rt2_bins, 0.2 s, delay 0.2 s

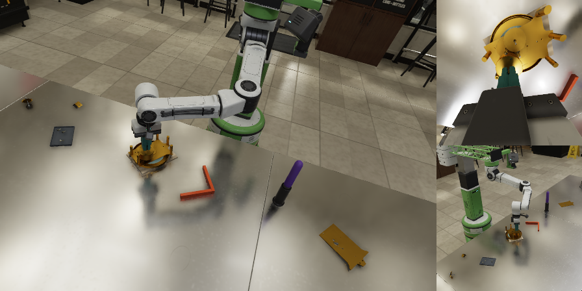R 830 -256 97, 0 -3 -100, -67 74 -2, 4. Base. Camera 1513 88 846, -73 -8 -68, -26 95 17

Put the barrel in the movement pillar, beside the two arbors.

0 128 128 128 128 128 128 255 128 128 128
